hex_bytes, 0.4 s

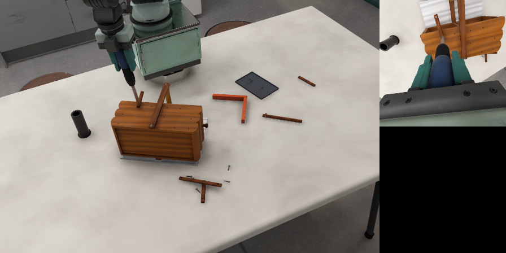R -235 604 875, 8 100 2, 98 -7 -18, 34. Camera 920, -5 70 71, 100 8 0

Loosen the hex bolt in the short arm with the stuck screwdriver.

8067F97FE8098267E9FEC
